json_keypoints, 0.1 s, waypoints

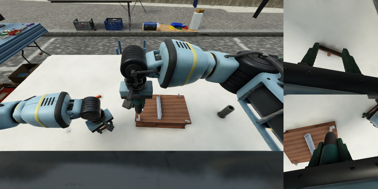R 393 16 241, 1 -2 -100, 0 100 -2, 32. L 360 198 58, 0 0 -100, -64 77 0, 56. Base. Camera 155 0 610, 62 0 -78, 0 -100 0
{"right": {"points": [391.8, 19.1, 360.8, 392.9, -9.9, 241.4, 392.9, 42.5, 240.2]}, "left": {"points": [359.5, 198.4, 177.8, 335.3, 226.8, 57.6, 384.0, 168.8, 58.0]}, "base": [0.0, 0.0, 0.000]}

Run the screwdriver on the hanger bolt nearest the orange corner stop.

{"right": {"points": [391.5, 18.1, 361.1, 392.8, 6.3, 241.2, 392.8, 26.3, 241.0]}, "left": {"points": [359.0, 198.9, 178.7, 334.9, 227.4, 58.5, 383.5, 169.3, 58.9]}, "base": [0.0, 0.4, 0.001]}
